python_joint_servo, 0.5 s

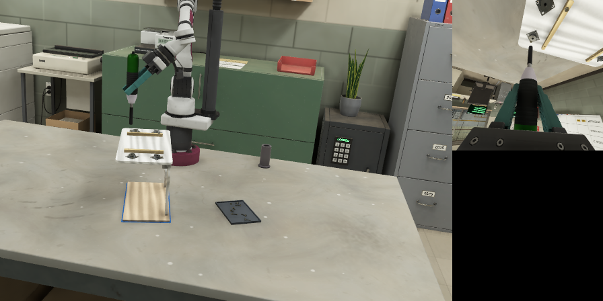R joints -14 -9 124 -71 73 78, 330 -86 328, 35 -61 -70, 86 50 0, 35. Camera 1778 473 669, -94 -15 -32, -19 98 9
arm.servo_j([-0.253, -0.150, 2.158, -1.232, 1.269, 1.358])
arm.gripper.move(0.035)

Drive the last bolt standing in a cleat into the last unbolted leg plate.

arm.servo_j([-0.463, -0.071, 2.029, -1.269, 1.494, 1.375])
arm.gripper.move(0.026)
